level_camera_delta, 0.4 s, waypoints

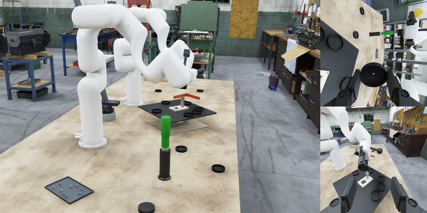R 125 273 1389, 21 13 97, 97 4 -22, 66. L 113 350 1593, -19 35 -92, -17 -93 -32, 51. Camera 596, 1 29 96, 100 -2 0

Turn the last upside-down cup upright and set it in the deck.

R464499372468503518504 L451535510552509476491
